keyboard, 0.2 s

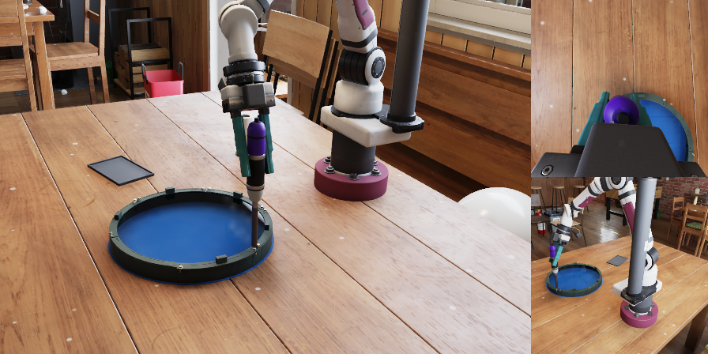R -3 391 908, 16 91 -39, -93 0 -38, 30. Camera 585, 1 41 91, 100 -3 0

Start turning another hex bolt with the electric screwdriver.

> r7 x30
